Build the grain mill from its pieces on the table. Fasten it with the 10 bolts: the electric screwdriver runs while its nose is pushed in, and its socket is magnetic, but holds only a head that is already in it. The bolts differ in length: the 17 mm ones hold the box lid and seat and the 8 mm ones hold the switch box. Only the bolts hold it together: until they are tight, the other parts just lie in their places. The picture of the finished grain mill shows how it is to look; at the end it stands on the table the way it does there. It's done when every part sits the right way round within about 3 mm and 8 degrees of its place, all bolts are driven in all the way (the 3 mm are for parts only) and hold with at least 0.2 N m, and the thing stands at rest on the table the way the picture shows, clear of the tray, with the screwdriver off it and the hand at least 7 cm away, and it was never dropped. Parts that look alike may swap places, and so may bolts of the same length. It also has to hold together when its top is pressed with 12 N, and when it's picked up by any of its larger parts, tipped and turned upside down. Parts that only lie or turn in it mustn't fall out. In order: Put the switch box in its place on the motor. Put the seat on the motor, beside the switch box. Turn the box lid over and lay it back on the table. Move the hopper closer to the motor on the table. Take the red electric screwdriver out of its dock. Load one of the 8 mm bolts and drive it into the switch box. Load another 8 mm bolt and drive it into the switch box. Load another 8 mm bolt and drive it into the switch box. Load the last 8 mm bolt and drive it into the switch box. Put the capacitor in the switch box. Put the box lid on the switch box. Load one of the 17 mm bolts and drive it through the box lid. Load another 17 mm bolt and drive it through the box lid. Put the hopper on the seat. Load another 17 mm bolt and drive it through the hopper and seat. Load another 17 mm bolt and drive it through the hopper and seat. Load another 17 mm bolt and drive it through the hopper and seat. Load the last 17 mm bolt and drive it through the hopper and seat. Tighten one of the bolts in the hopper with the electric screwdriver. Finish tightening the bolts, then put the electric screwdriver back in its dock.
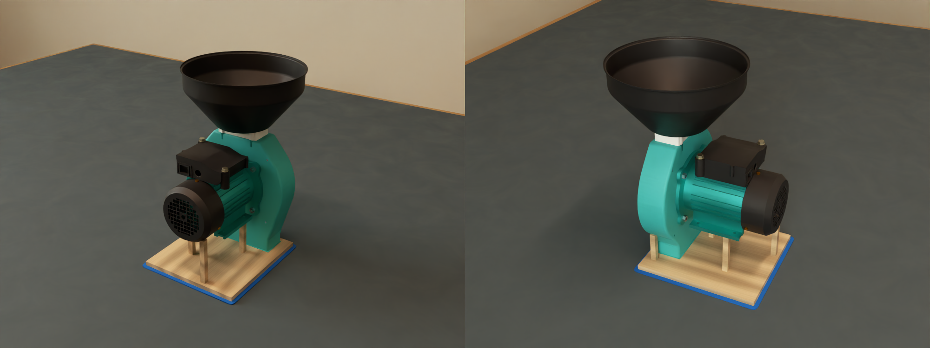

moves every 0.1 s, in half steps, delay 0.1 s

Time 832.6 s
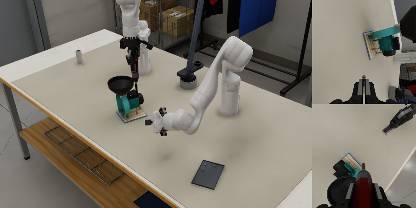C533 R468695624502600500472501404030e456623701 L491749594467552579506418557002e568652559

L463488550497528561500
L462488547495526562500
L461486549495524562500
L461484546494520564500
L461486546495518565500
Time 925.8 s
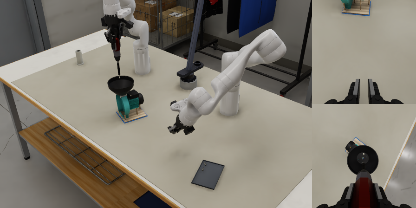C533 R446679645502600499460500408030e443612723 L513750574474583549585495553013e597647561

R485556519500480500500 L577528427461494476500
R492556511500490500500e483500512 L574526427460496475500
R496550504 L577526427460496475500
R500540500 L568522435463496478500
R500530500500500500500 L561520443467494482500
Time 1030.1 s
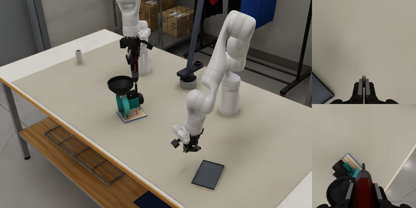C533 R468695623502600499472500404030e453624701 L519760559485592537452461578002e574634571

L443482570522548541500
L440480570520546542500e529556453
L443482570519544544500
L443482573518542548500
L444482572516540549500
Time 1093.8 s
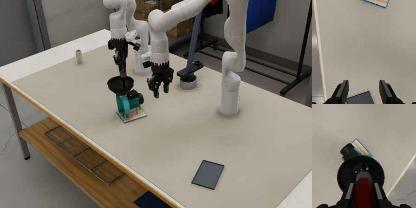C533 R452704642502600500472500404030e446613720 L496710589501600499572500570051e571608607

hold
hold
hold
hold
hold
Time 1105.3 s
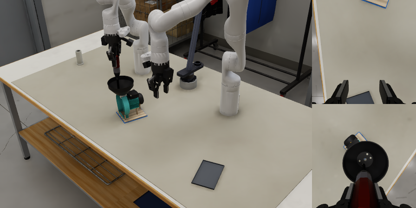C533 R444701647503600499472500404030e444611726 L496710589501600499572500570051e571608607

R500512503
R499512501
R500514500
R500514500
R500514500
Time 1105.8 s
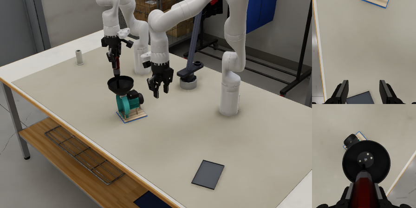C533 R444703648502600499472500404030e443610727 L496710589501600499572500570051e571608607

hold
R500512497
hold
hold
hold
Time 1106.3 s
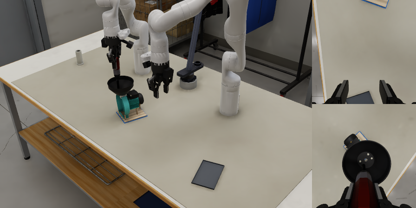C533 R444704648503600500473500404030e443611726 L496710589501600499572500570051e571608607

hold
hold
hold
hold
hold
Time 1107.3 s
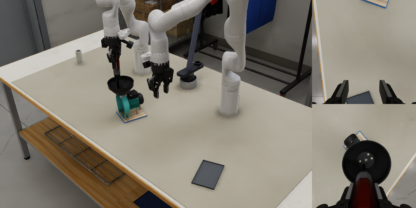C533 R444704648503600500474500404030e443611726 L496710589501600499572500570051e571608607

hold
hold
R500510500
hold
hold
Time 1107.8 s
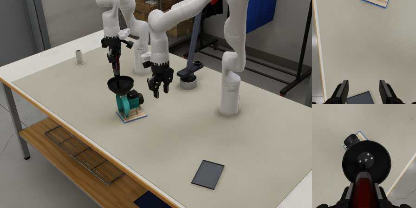C533 R444704648503600500473500404030e443611726 L496710589501600499572500570051e571608607

hold
hold
hold
hold
hold
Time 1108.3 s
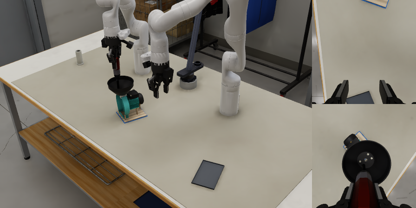C533 R444704648503600500472500404030e443611726 L496710589501600499572500570051e571608607

hold
hold
hold
hold
hold
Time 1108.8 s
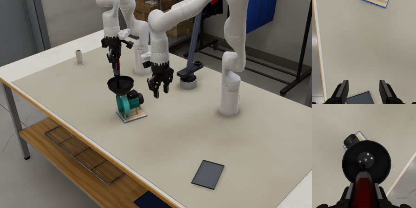C533 R444704648503600500472500404030e443611726 L496710589501600499572500570051e571608607

hold
hold
hold
hold
hold
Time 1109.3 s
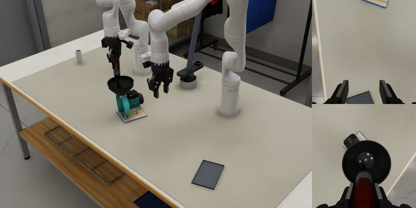C533 R444704648503600500472500404030e443611726 L496710589501600499572500570051e571608607

hold
hold
hold
hold
hold
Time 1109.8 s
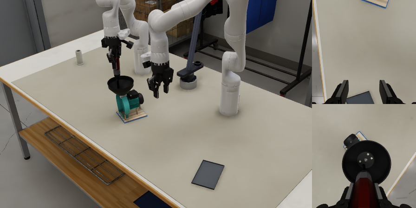C533 R444704648503600500472500404030e443611726 L496710589501600499572500570051e571608607

hold
hold
hold
hold
hold
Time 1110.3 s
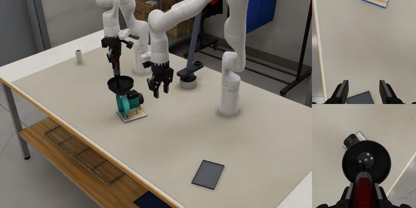C533 R444704648503600500472500404030e443611726 L496710589501600499572500570051e571608607

hold
hold
hold
hold
hold
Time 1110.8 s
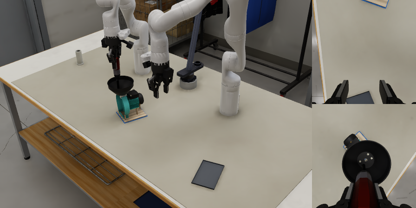C533 R444704648503600500472500404030e443611726 L496710589501600499572500570051e571608607

hold
hold
hold
hold
hold
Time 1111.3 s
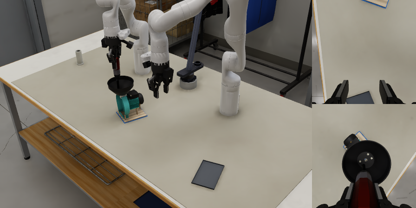C533 R444704648503600500472500404030e443611726 L496710589501600499572500570051e571608607

hold
hold
hold
hold
hold
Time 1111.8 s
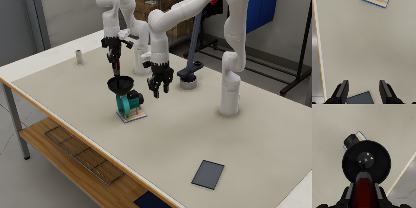C533 R444704648503600500472500404030e443611726 L496710589501600499572500570051e571608607

hold
hold
hold
hold
hold
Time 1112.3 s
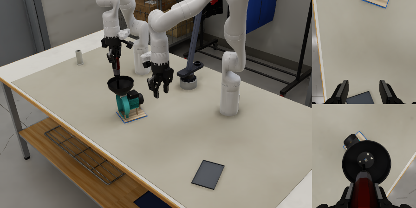C533 R444704648503600500472500404030e443611726 L496710589501600499572500570051e571608607

hold
hold
hold
hold
hold
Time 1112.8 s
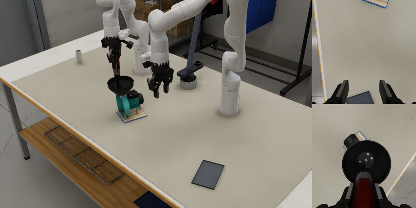C533 R444704648503600500472500404030e443611726 L496710589501600499572500570051e571608607

hold
hold
hold
hold
hold
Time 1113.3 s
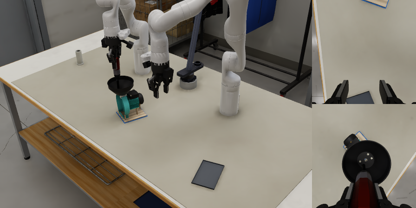C533 R444704648503600500472500404030e443611726 L496710589501600499572500570051e571608607

hold
hold
hold
hold
hold
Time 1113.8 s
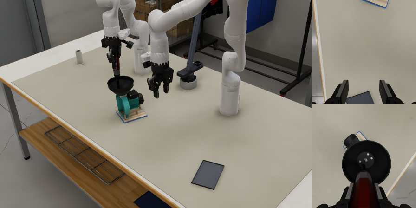C533 R444704648503600500472500404030e443611726 L496710589501600499572500570051e571608607

hold
hold
R497508500
R497506500
R500500500
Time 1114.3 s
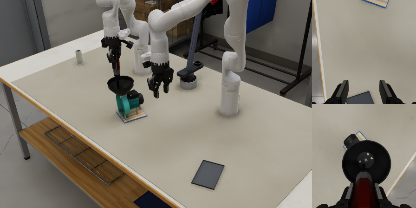C533 R444704648503600500472500404030e443611727 L496710589501600499572500570051e571608607

R500496500
R501488501
R506482503
R510478504
R516484504
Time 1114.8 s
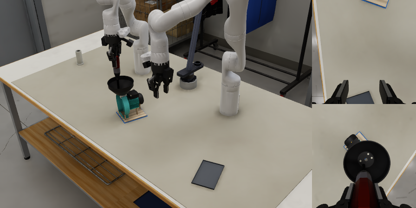C533 R444701648503600499472500404030e444610727 L496710589501600499572500570051e571608607

R516496507
R516502507
R511510505
R507512504
R503512503
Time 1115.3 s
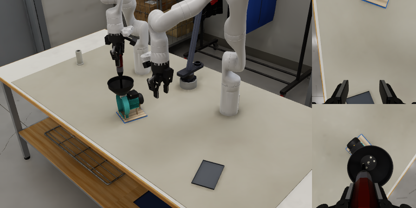C533 R448702650502600500472500404030e445609729 L496710589501600499572500570051e571608607

R500510500
R500510500
R500514500
R500514500
R500512500
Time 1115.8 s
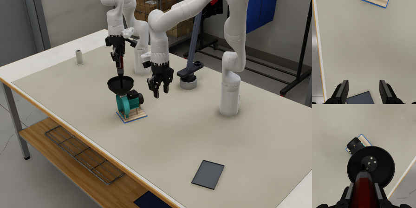C533 R448703650502600500472500404030e445609728 L496710589501600499572500570051e571608607

hold
hold
hold
hold
hold
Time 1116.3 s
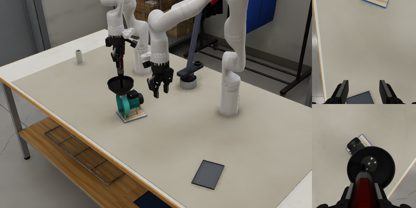C533 R448704650502600500473500404030e445609728 L496710589501600499572500570051e571608607

hold
hold
hold
hold
hold
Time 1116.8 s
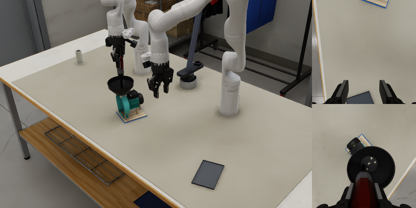C533 R448704650502600500472500404030e445609728 L496710589501600499572500570051e571608607

hold
hold
hold
hold
hold
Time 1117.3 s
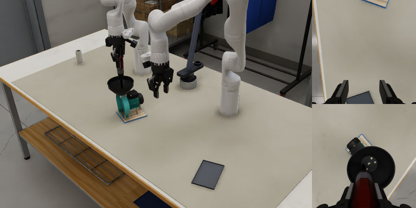C533 R448704650502600500472500404030e445609728 L496710589501600499572500570051e571608607

hold
hold
hold
hold
hold
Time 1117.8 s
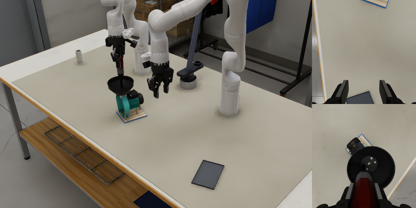C533 R448704650502600500472500404030e445609728 L496710589501600499572500570051e571608607

hold
hold
hold
hold
hold
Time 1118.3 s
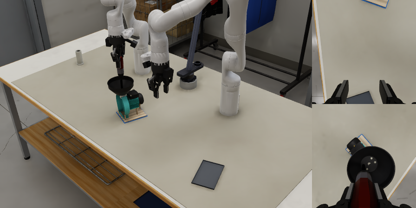C533 R448704650502600500472500404030e445609728 L496710589501600499572500570051e571608607

hold
hold
R499506501
R499500501
R500494500
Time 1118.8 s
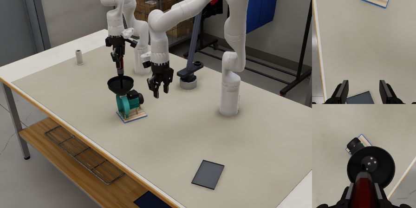C533 R448704650502600499472500404030e445609728 L496710589501600499572500570051e571608607

R500488497
R503482494
R507476487
R511482480
R512492476
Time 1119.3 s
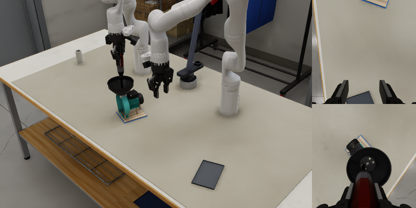C533 R449700648503600499472500404030e446610728 L496710589501600499572500570051e571608607

R512498473
R511504474
R510508479
R505512489
R504512493
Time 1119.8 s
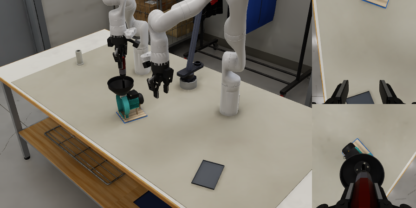C533 R452701642502600500472501404030e446612721 L496710589501600499572500570051e571608607

R503512497
R500512500
R499510501
R499514501
R499514501
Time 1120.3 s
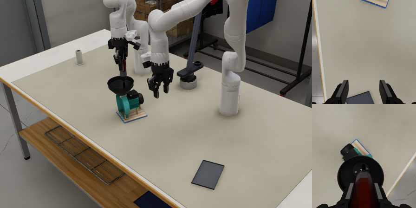C533 R452703641502600499472500404030e446613720 L496710589501600499572500570051e571608607

hold
R500512500
hold
hold
hold
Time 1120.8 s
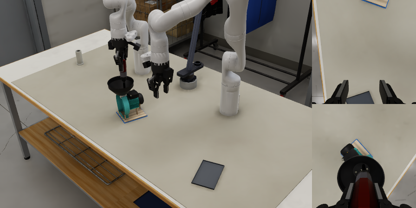C533 R452704642502600500473500404030e446613720 L496710589501600499572500570051e571608607

hold
hold
hold
hold
hold
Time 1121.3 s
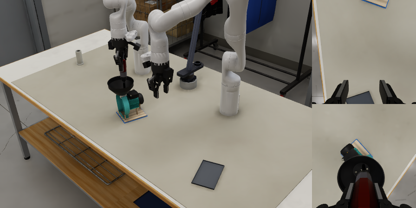C533 R452704642502600500472500404030e446613720 L496710589501600499572500570051e571608607

hold
hold
hold
hold
hold
